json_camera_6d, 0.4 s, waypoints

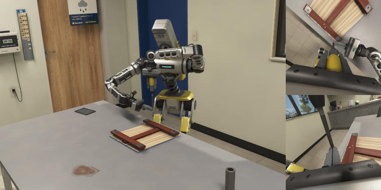R 55 93 1980, 91 30 -30, -38 28 -88, 1. L 60 -54 1932, 4 96 29, -92 -8 37, 34. Base. Camera 1529, -5 -96 -29
{"right": {"position": [0.055, 0.093, 1.980], "rotation": [0.178, -0.913, -0.367, -0.378, 0.281, -0.882], "gripper": 0.001}, "left": {"position": [0.060, -0.054, 1.932], "rotation": [-0.378, 0.278, -0.883, -0.925, -0.075, 0.373], "gripper": 0.034}, "base": [0.000, 0.000, 0.000]}

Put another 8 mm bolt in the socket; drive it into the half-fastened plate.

{"right": {"position": [0.056, 0.091, 1.980], "rotation": [0.170, -0.916, -0.364, -0.378, 0.281, -0.882], "gripper": 0.000}, "left": {"position": [0.060, -0.051, 1.934], "rotation": [-0.379, 0.278, -0.883, -0.924, -0.070, 0.375], "gripper": 0.000}, "base": [0.000, 0.000, 0.000]}
